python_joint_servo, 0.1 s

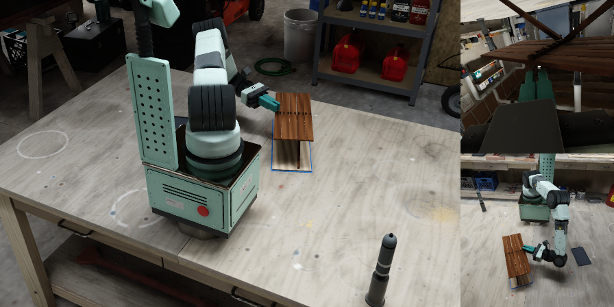R joints -30 78 -14 72 -41 99 -30, 450 -26 150, -33 -94 -8, 94 -33 0, 6. Camera -927 -554 1003, 72 37 -58, 45 -89 -1
arm.servo_j([-0.527, 1.359, -0.237, 1.253, -0.716, 1.733, -0.527])
arm.gripper.move(0.006)

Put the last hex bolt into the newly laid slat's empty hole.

arm.servo_j([-0.528, 1.363, -0.239, 1.244, -0.709, 1.741, -0.518])
arm.gripper.move(0.000)
